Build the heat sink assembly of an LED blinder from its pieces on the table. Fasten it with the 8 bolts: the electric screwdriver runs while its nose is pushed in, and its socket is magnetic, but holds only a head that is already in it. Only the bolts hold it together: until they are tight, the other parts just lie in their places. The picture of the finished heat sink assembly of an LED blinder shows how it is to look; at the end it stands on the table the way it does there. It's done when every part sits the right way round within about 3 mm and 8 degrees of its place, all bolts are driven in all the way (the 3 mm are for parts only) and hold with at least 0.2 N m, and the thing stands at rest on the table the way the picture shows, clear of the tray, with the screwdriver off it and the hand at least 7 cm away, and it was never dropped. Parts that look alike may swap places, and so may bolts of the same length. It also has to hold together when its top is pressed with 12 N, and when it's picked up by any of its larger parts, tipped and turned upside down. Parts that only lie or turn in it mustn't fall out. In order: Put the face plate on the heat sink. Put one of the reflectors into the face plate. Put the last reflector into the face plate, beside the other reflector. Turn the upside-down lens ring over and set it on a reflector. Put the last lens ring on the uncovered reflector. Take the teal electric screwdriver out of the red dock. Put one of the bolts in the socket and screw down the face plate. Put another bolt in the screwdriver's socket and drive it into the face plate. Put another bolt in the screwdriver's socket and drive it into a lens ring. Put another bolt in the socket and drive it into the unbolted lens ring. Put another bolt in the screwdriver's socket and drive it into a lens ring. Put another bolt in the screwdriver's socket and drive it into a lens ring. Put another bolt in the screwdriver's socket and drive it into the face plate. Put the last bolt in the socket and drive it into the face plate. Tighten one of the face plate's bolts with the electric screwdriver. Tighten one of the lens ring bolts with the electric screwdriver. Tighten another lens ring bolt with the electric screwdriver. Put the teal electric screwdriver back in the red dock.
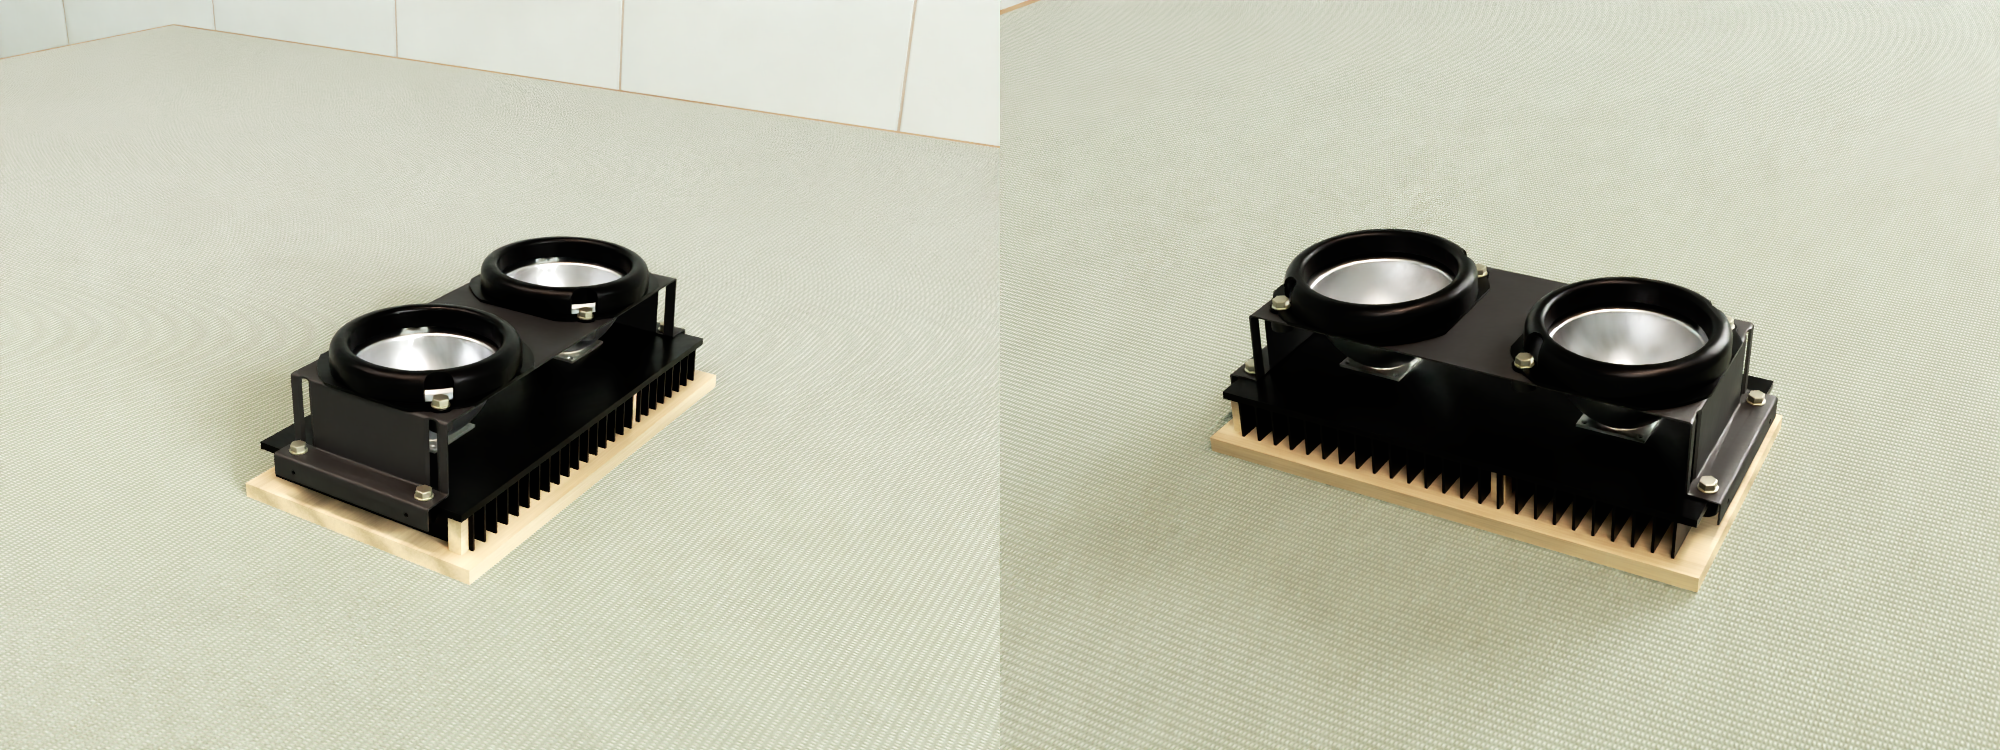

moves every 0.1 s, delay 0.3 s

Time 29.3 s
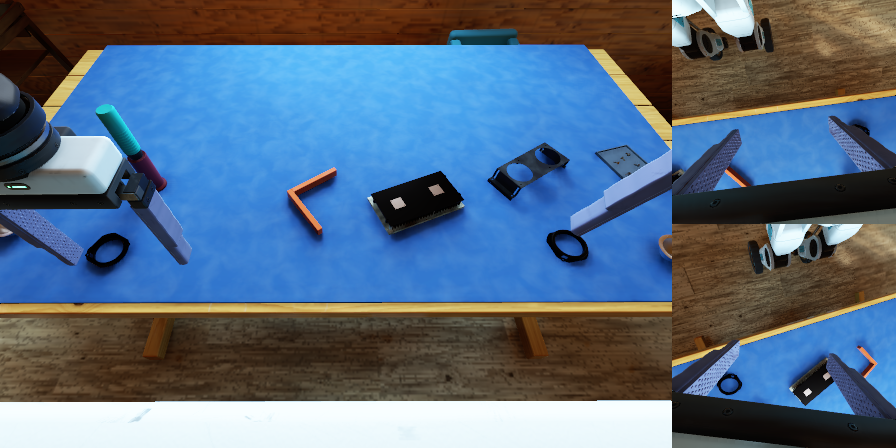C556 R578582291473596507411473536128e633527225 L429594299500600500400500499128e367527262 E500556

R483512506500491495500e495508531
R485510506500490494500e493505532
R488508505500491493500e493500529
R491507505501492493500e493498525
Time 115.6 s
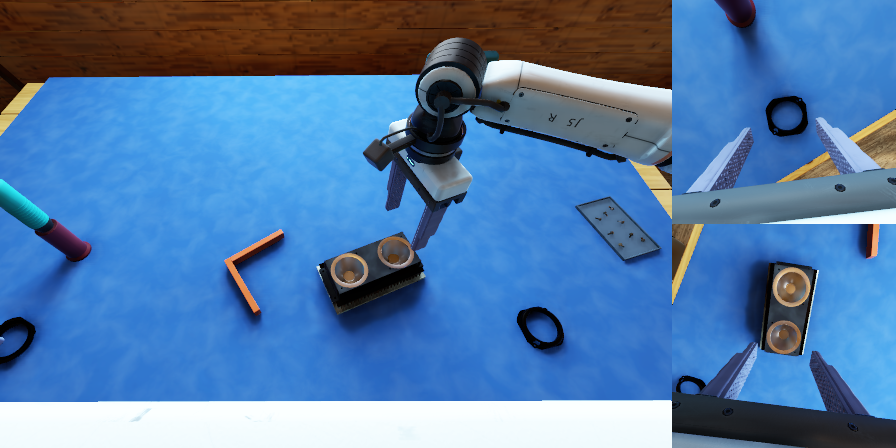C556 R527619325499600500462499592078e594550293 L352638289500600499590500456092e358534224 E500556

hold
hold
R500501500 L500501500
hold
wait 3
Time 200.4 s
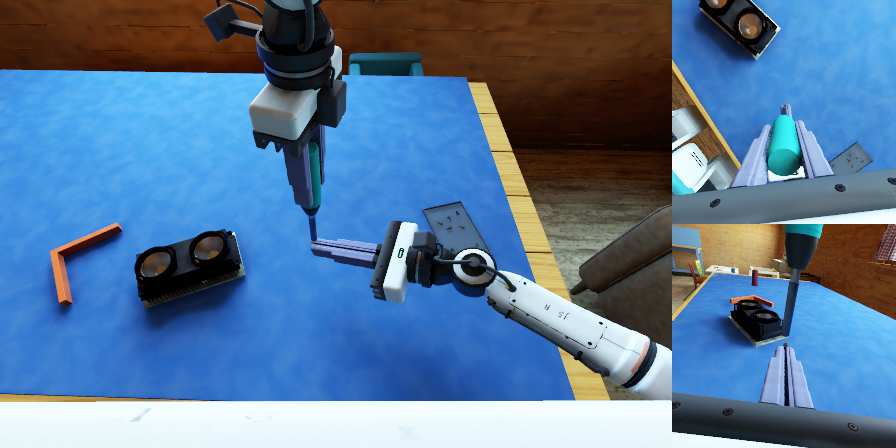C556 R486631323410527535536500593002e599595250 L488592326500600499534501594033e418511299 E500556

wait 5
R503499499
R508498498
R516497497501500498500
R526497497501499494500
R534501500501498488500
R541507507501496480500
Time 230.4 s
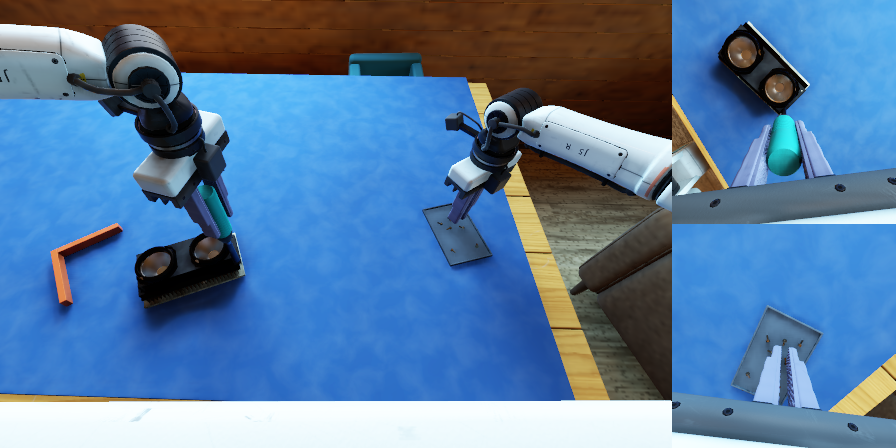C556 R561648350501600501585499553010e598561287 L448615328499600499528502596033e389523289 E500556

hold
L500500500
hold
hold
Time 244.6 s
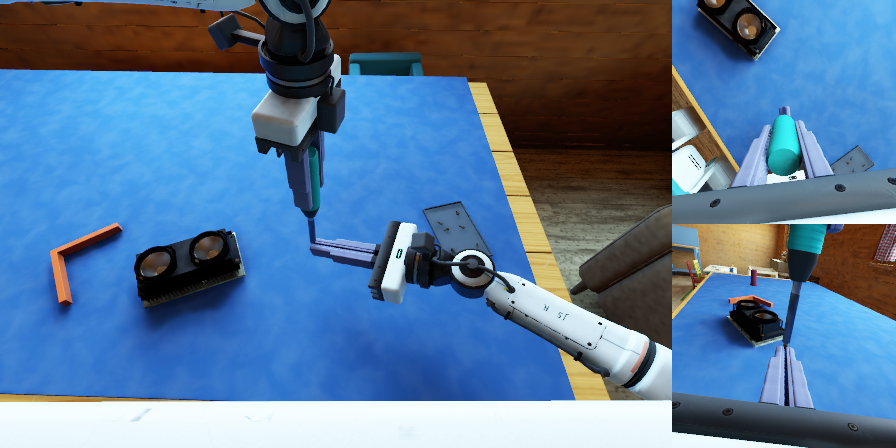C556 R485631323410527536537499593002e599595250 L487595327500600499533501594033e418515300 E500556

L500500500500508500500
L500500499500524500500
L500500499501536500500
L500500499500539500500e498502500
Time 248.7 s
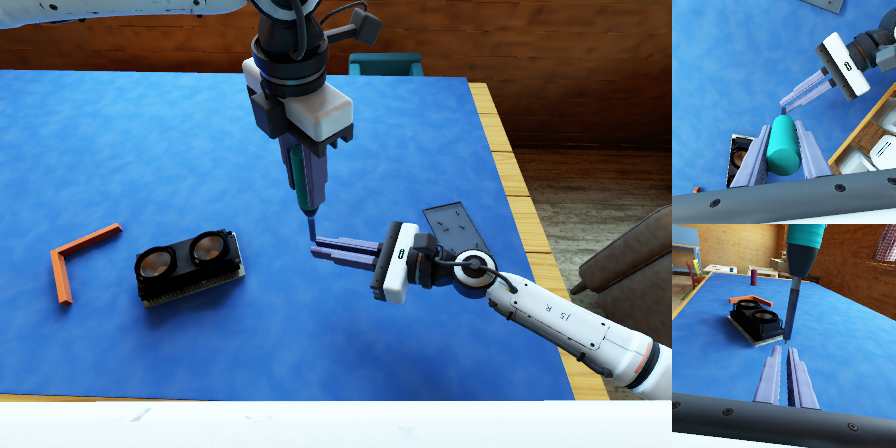C556 R487631322411527535537500593010e601594249 L489593323500600499565500424033e415520301 E500556

R511503505484505500500 L457503499499499500500
R517505508474509499500 L450502498e460501480
R524507510467512498500 L448501499500499501500
R528508511464515498500 L450501499500499501500
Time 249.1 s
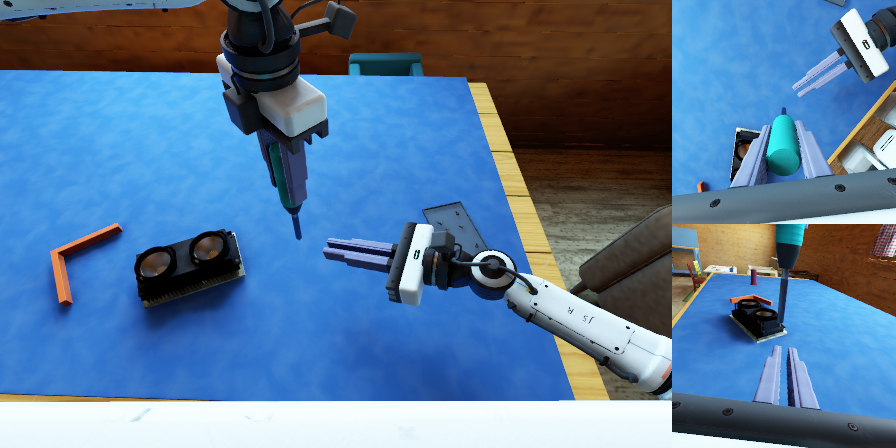C556 R492630322411530535539507592010e606590250 L478593323500600499565500424033e403521296 E500556

R529508511463518498500 L451502499
R529508511463520498500 L452503499499499500500
R529508511463522497500 L452503500
R529508511464525496500 L451502500500499501500e474504472
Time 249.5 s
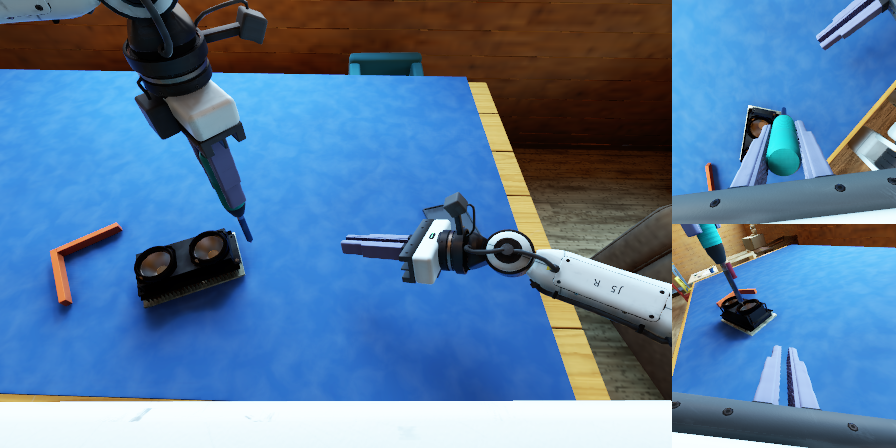C556 R503632327419548533556547569010e614573261 L456593323500600499567500425033e386522286 E500556

R530508512465528495500 L449502500500499501500
R531508512466530495500e498481514 L448502500500499500500
R532507513467532494500 L448503499
R533507513469534494500 L448503499500499501500
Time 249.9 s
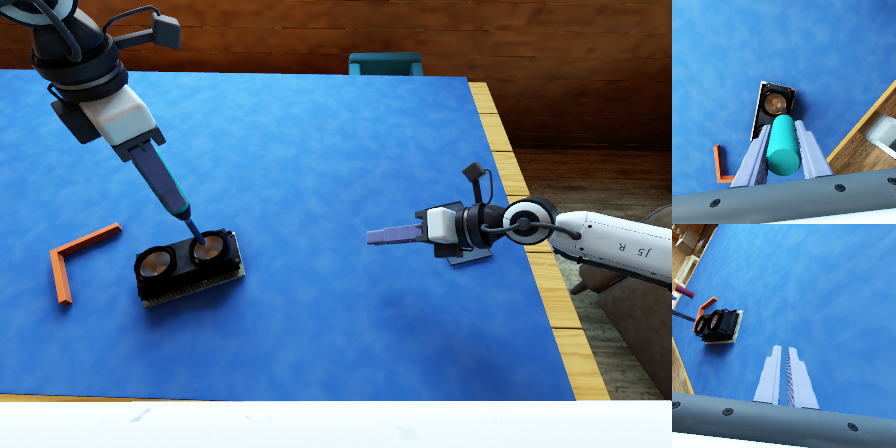C556 R514635332430566528571567521010e616565267 L437595323500600498568499426033e377524277 E500556

R533508512471536493500 L450503499500498501500
R532508512474537492500 L462510499
R532508512476538491500 L476518499
R532508512479539490500 L490519501
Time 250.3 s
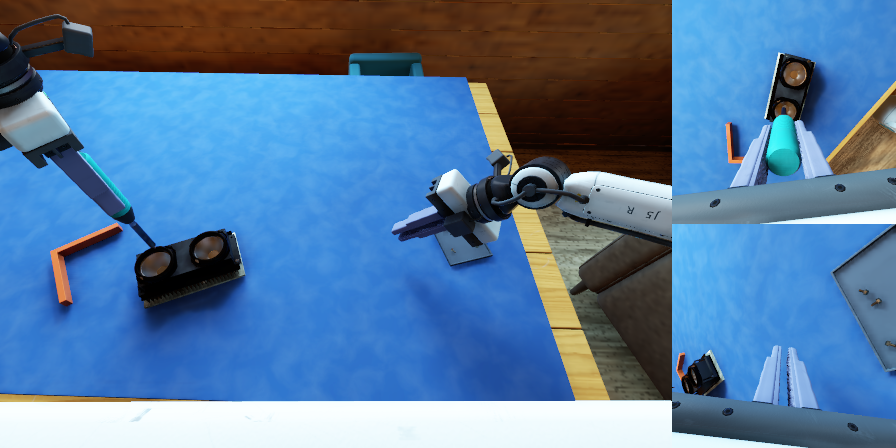C556 R528639338447582520569556454010e615558272 L414597323500600498568499427033e367528264 E500556

R533507513481540489500 L499515501
R532506512483541488500 L501507501
R531505511486541488500
R529505510489539488500e483494516
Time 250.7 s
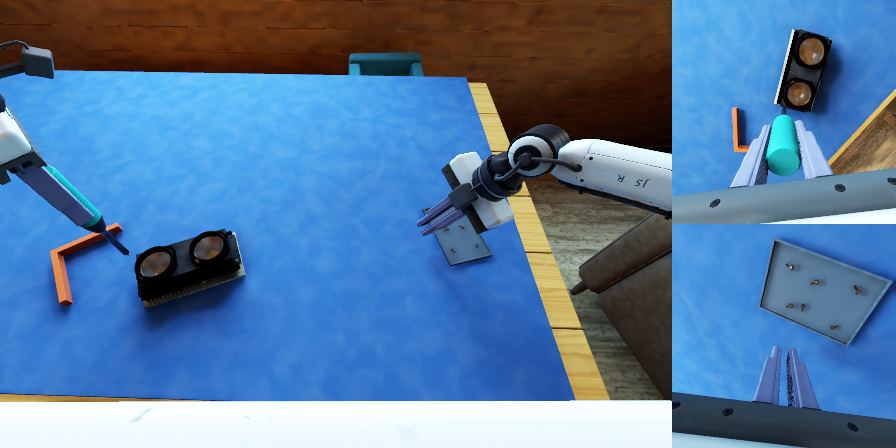C556 R544643344468594512533523408010e611555278 L402604323500600498569499428033e365531258 E500556

R526504509492535488500
R519502507495525491500 L501499500
R513501504497516494500
R507501502499508497500
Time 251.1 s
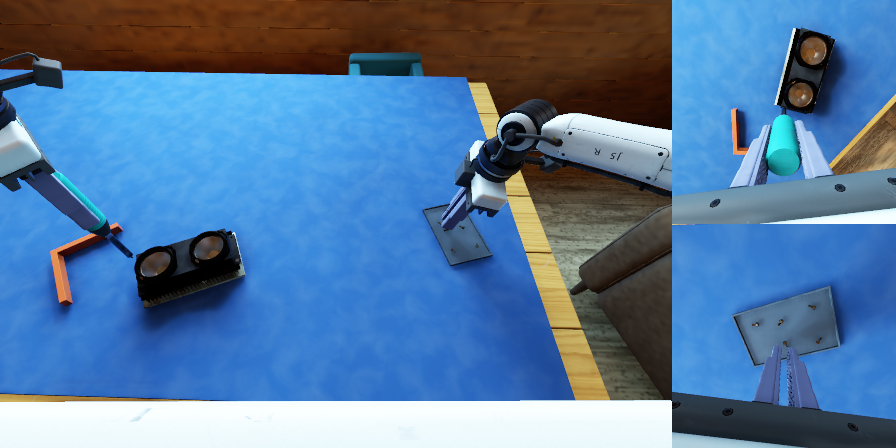C556 R559646349489599503474500403010e604553285 L402606323500600498569499428033e365531259 E500556

hold
hold
hold
hold
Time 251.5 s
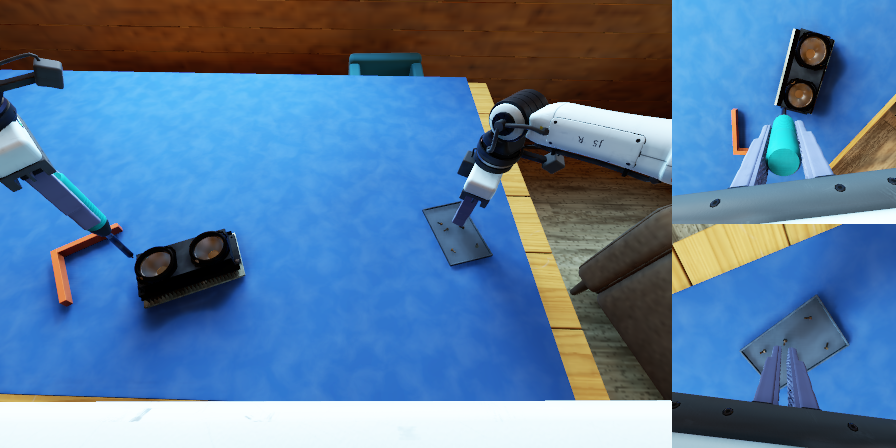C556 R565647351499600499449498414010e600553288 L402606323500600498569499428033e365531259 E500556

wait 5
L500500500
L499504500
L498509500
L497514499
L498515499
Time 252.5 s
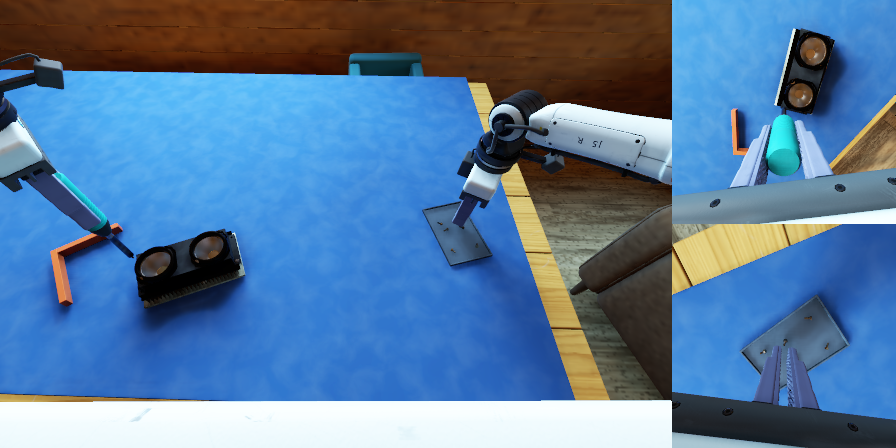C556 R565647351499600499449499414010e600553288 L402606323500600499569499428033e365531259 E500556

L499511500
L500506501
L500503500
L500501500
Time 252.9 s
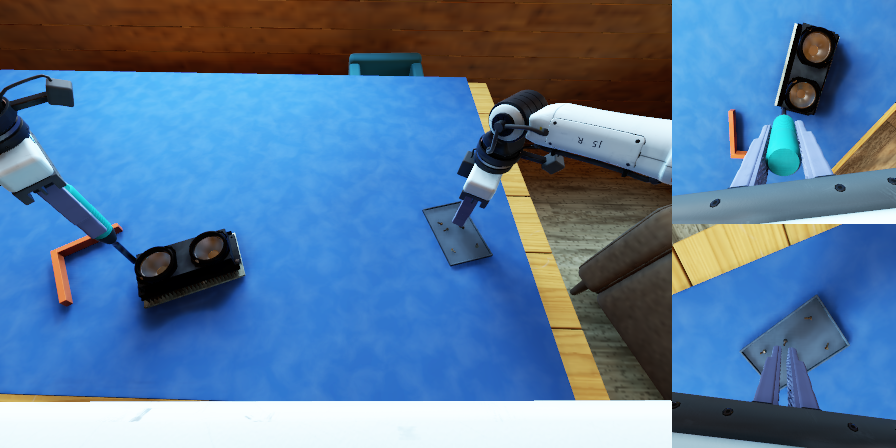C556 R565647351499600499449499414010e600553288 L401613323500600498570499428033e365533259 E500556

L500500499
hold
hold
L500500500
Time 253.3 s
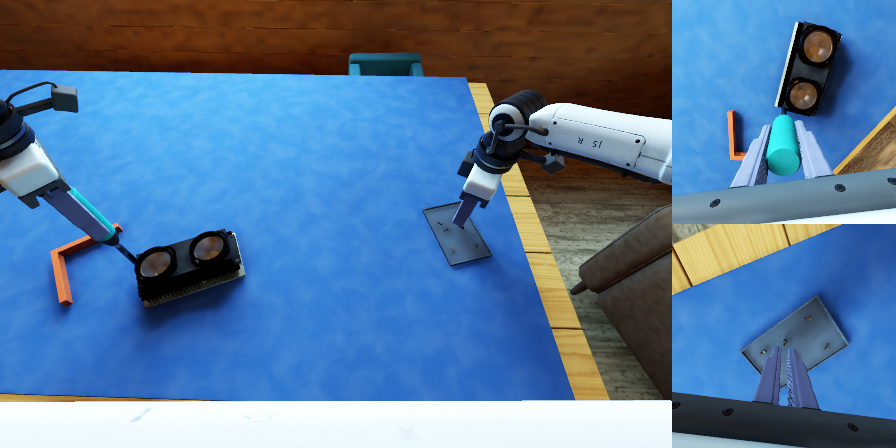C556 R565647351499600499449499414010e600553288 L401614323500600498569499428033e365534259 E500556

hold
hold
L501499500
L501498500
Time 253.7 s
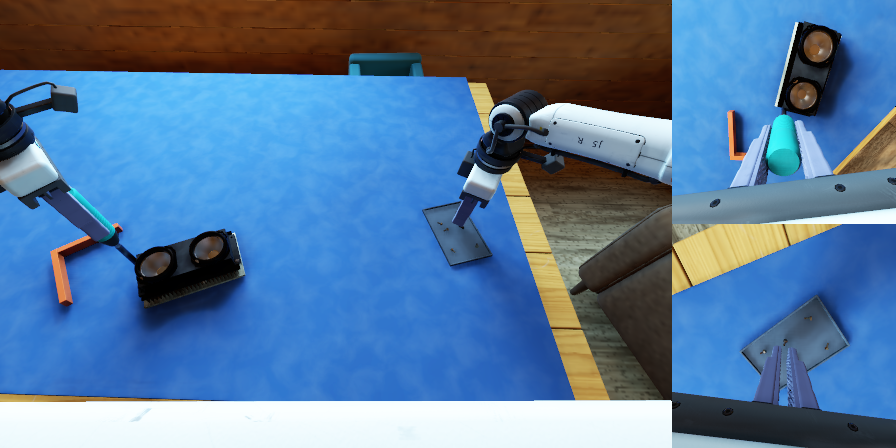C556 R565647351499600499449499414010e600553288 L401614323500600499569499428033e365534259 E500556

L502498501
hold
L502499501
Le501496501
L501500501
L500499501
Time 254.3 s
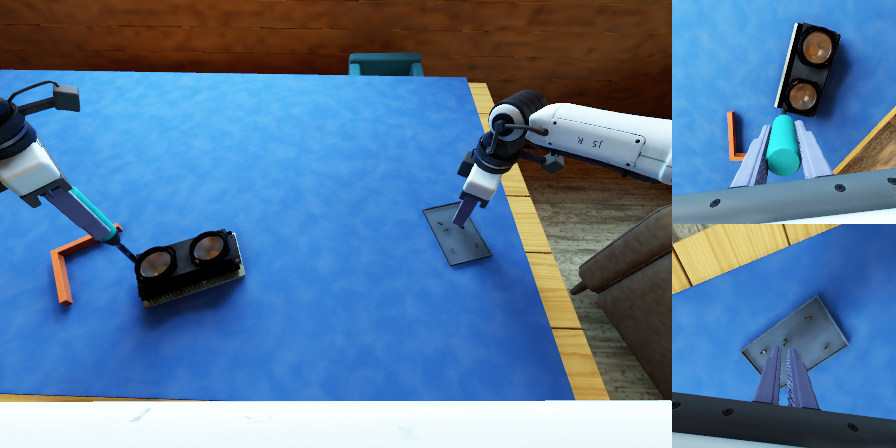C556 R565647351499600499449499414010e600553288 L402614323500600498569499428033e365533259 E500556

L498499501
L498500500
L499500498
hold
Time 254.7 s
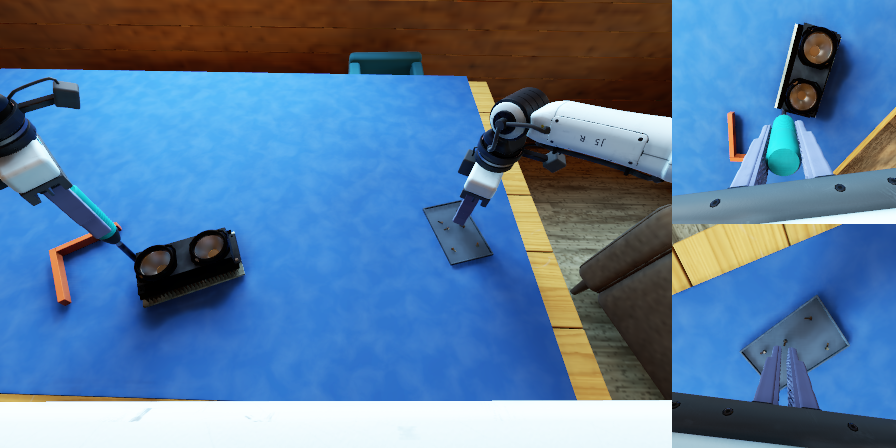C556 R565646351499600499449499414010e600552288 L402613324500600498569499428033e365532260 E500556

L501499498
hold
L501500501
hold
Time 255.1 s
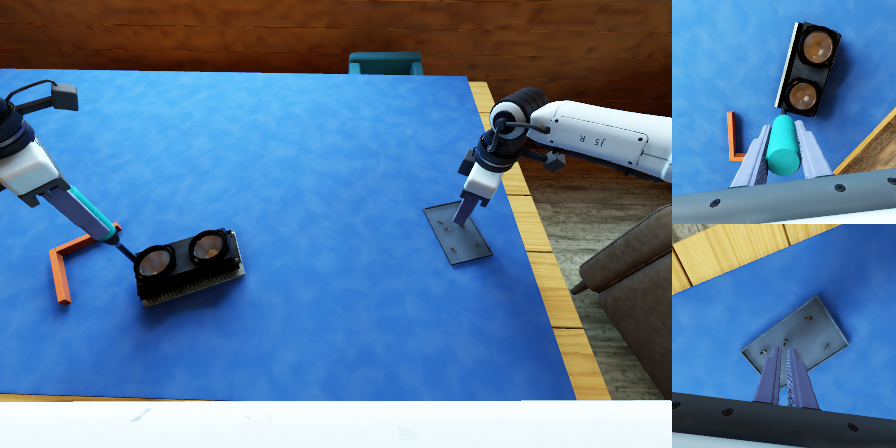C556 R565646351499600499449499414010e600552288 L402613323500600499569499428033e365532259 E500556

L502500501
hold
L501499501
L500499502
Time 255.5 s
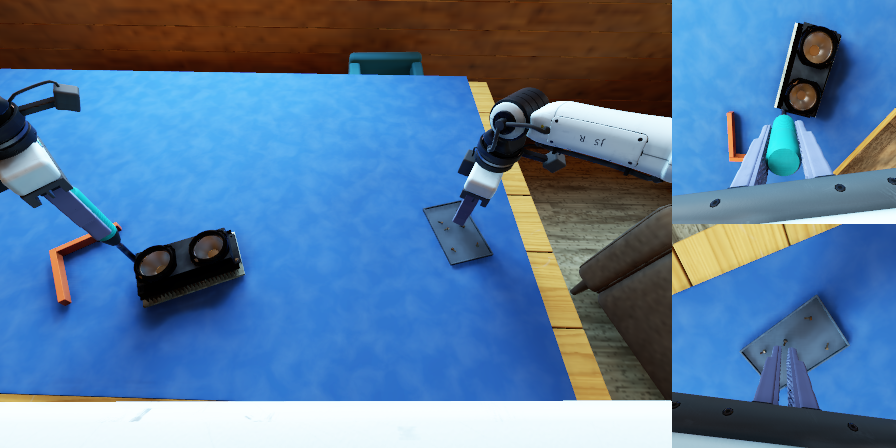C556 R565646351499600499449499414010e600552288 L402614323500600498569499428033e365532260 E500556

L498500501
L498500499
L499499498
L499499497
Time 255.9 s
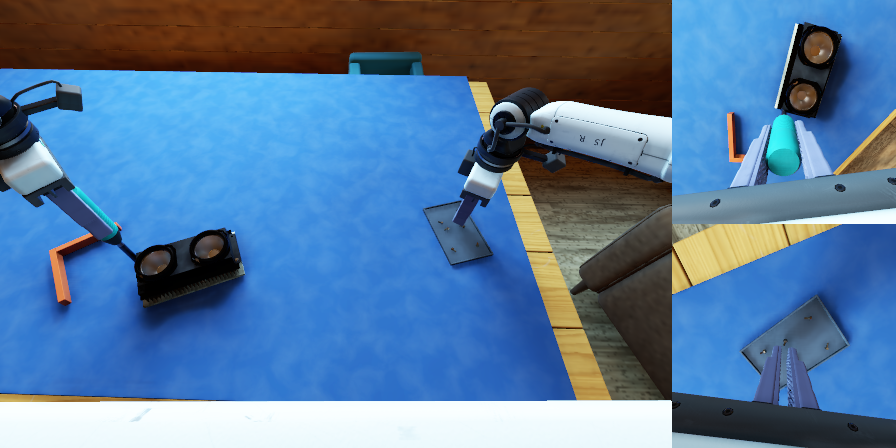C556 R565646351499600499449499414010e600552288 L402614324500600498569499428033e365532260 E500556

L500500498
L502500499
L503500500
L502500501
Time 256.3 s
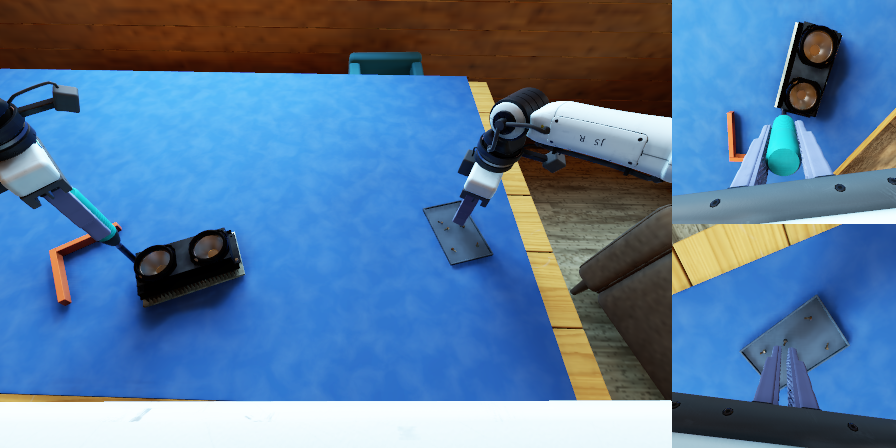C556 R565646351499600499449499414010e600552288 L402614323500600499569499428033e365532259 E500556

L500500502
L499500502
L498500501
hold
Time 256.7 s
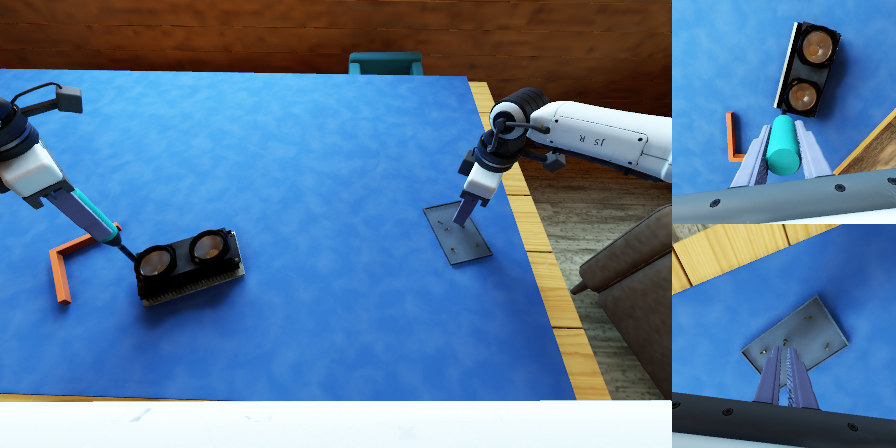C556 R565646351499600499449499414010e600552288 L402614323499600498569499428033e365532260 E500556

L498500499
L499500498
L500500498
L501500499
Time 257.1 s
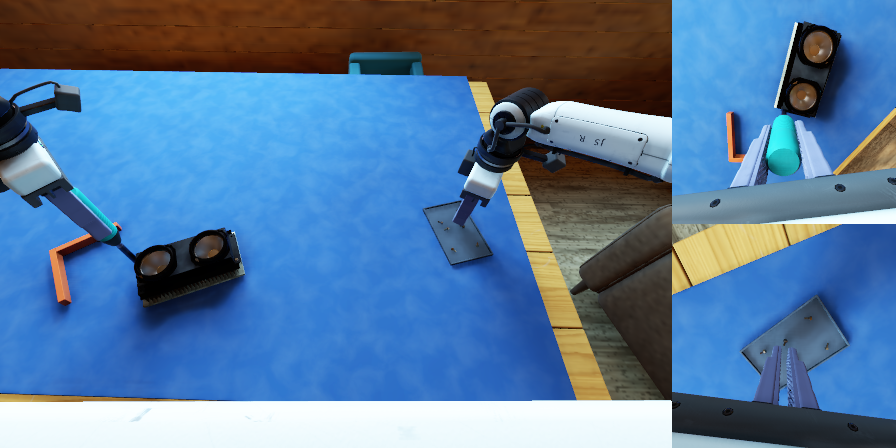C556 R565646351499600499449499414010e600552288 L402614323500600498569498428033e365532260 E500556

L500499500
L500499501
hold
hold
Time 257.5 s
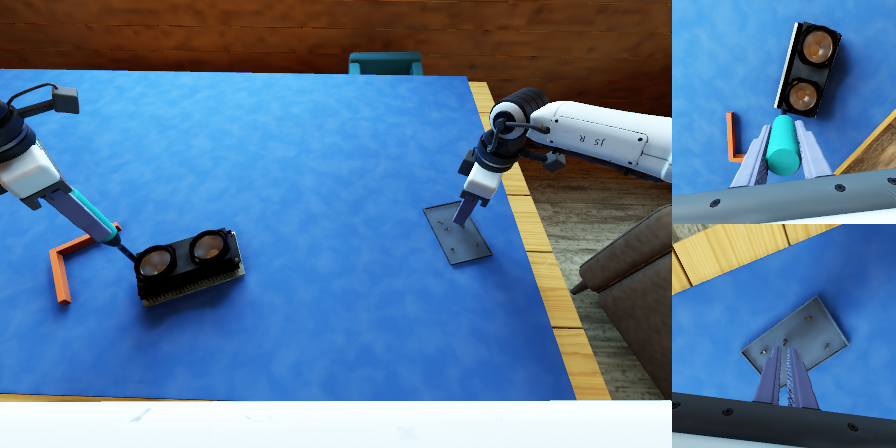C556 R565646351499600499449499414010e600552288 L402614323500600499569499428033e365532259 E500556

hold
hold
hold
hold
hold
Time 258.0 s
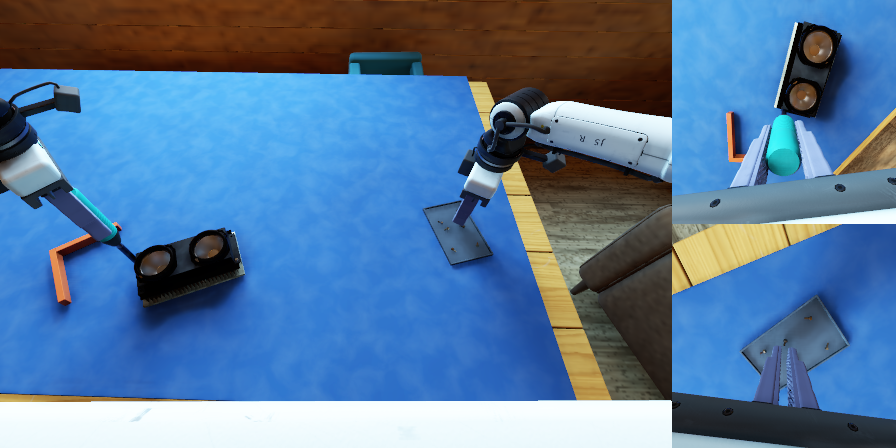C556 R565646351499600499449499414010e600552288 L402614323500600498569499428033e365532259 E500556

hold
R500503500 L500501499
R500507500500500499500 L500502499
R500511500 L500504499
R501512500 L499505499
R500510500 L499506498
R499506501 L499507498
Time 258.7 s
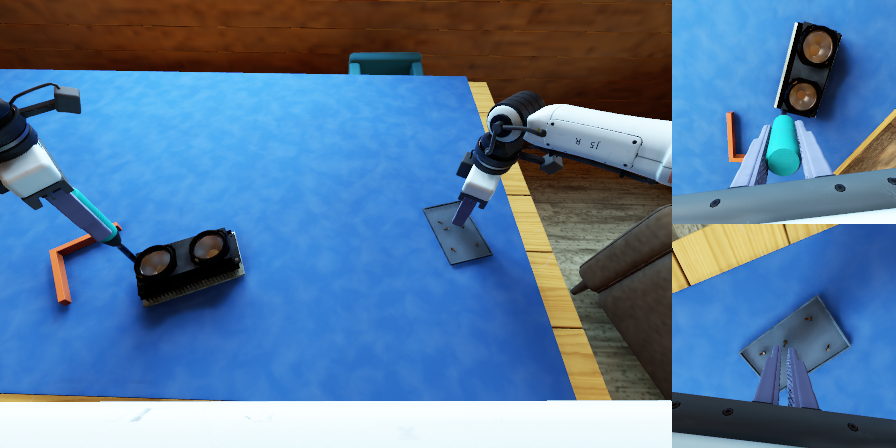C556 R565648351500600499449499414010e599553288 L402614323500600499569499428033e365532259 E500556

hold
R500501500 L499506499
hold
L499507498
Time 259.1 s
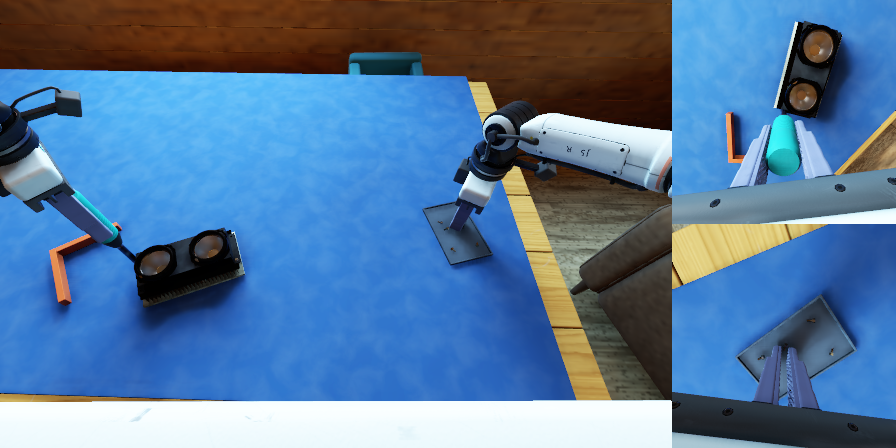C556 R565652351500600499449499414010e598555289 L402615323500600499569499428033e365533259 E500556

hold
L499508498
hold
hold
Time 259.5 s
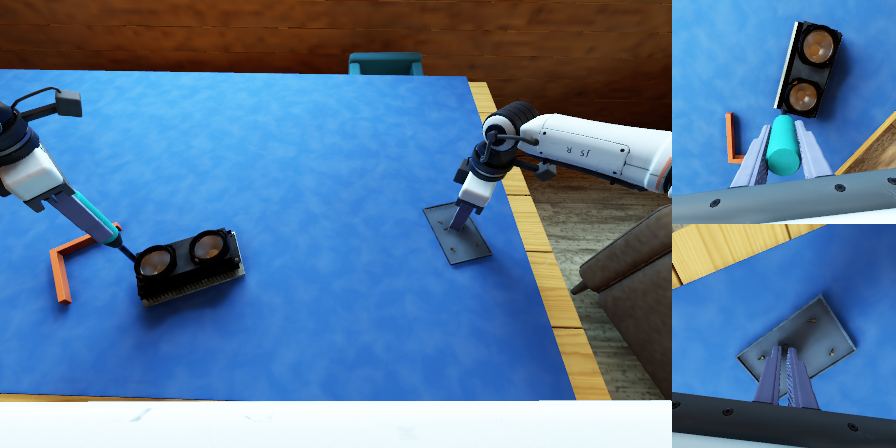C556 R565652351500600499449499414010e598555289 L402615323500600499569499428033e364533259 E500556

hold
hold
hold
hold
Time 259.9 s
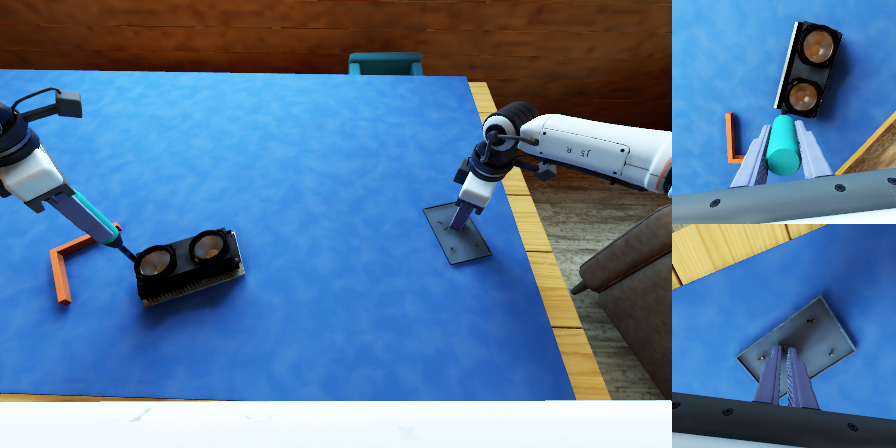C556 R565652351500600499449499414010e598555289 L402616323500600499569499428033e365533259 E500556

hold
R500500500499501500491
hold
R499500501500500500500
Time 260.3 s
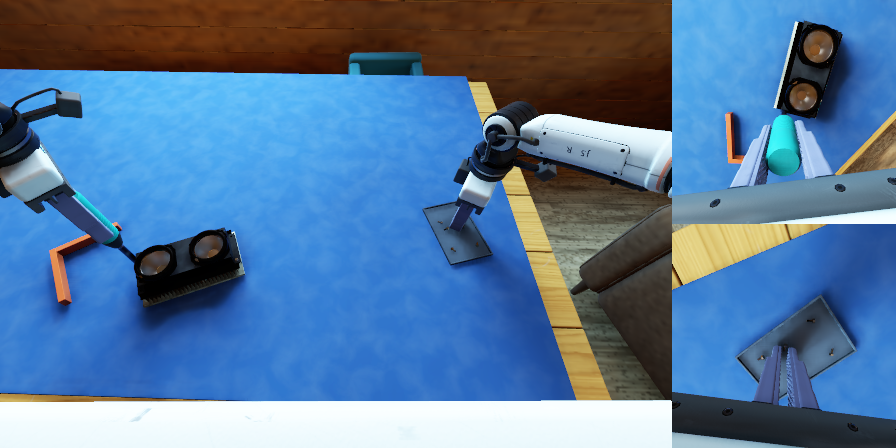C556 R565652351500600499449499414010e598555289 L402616323500600499569499428033e365533259 E500556

hold
hold
hold
hold
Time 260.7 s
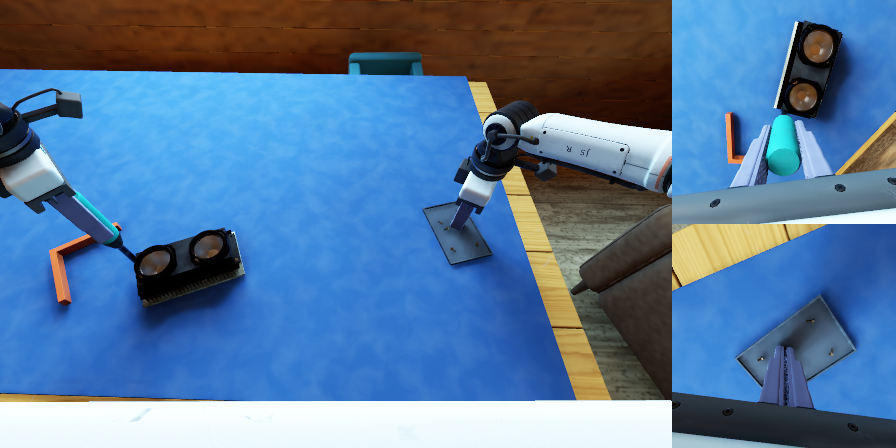C556 R565652351500600499448499414002e598555289 L402616323500600499569499428033e365533259 E500556

hold
hold
hold
hold
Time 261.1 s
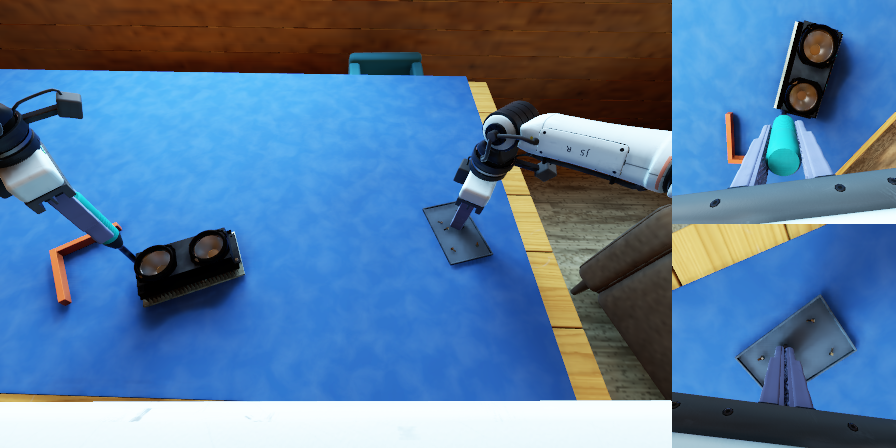C556 R565652351500600499448499414002e598555289 L402616323500600499569499428033e365533259 E500556

hold
hold
hold
hold
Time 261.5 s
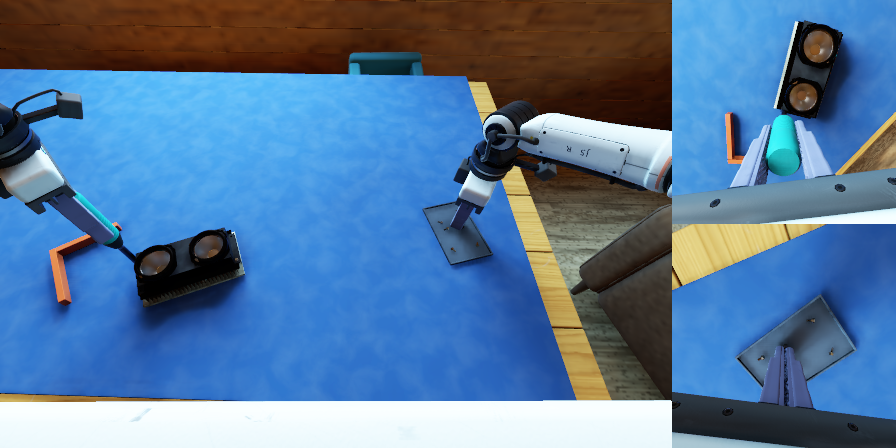C556 R565652351500600499448499414002e598555289 L402616323500600499569499428033e365533259 E500556

hold
hold
hold
hold
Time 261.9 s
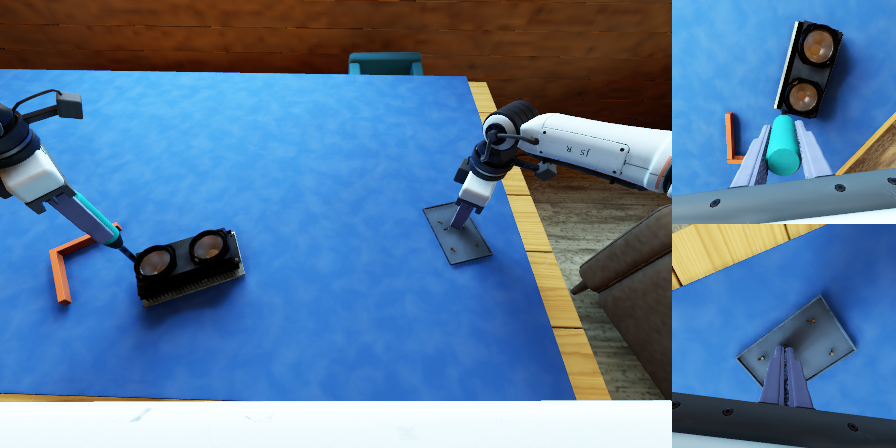C556 R565652351500600499448499414002e598555289 L402616323500600499570499428033e365533259 E500556

hold
hold
hold
hold
